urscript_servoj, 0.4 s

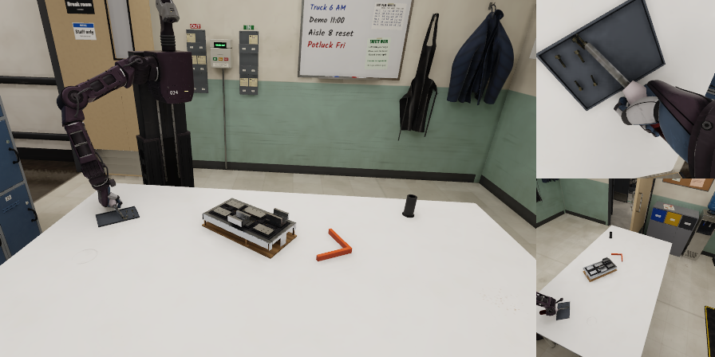R joints 50 72 -114 78 -64 39 -110, 248 -371 17, -20 79 -57, -5 -59 -80, 0, tips 30 53 86, 16 29 60, 4 28 61, -7 24 57, -18 23 56. Torso joints 771. Base. Camera 1539 -703 671, -68 61 -41, 66 75 2
servoj([0.8727, 1.2494, -1.9912, 1.3663, -1.1133, 0.6805, -1.9139])
rq_move(255)
set_thumb([0.030, 0.053, 0.086])
set_index([0.016, 0.029, 0.060])
set_middle([0.004, 0.028, 0.061])
set_ring([-0.007, 0.024, 0.057])
set_little([-0.018, 0.023, 0.056])
set_torso([0.771])
set_base([0.000, 0.000, 0.0000])

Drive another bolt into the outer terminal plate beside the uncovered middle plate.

servoj([0.7928, 1.2418, -1.9164, 1.2938, -0.9295, 0.7081, -2.0966])
set_thumb([0.029, 0.055, 0.085])
set_index([0.017, 0.039, 0.046])
set_middle([0.005, 0.037, 0.046])
set_ring([-0.008, 0.036, 0.046])
set_little([-0.019, 0.034, 0.036])
set_base([0.000, 0.000, 0.0002])
